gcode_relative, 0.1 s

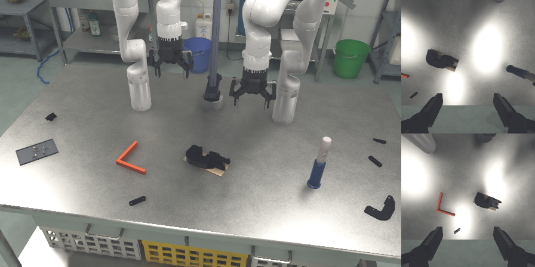R 363 -98 363, 1 0 -100, 0 100 0, 85. L 424 177 312, 0 0 -100, 0 100 0, 85. Camera 1390 157 978, -76 -12 -64, -15 99 0

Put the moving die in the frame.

T1 G91 G1 X0.5 Y-3.1 Z-1.0 A0.2 B0.0 C-0.5 S85.3
T2 G91 G1 X1.6 Y2.7 Z-1.0
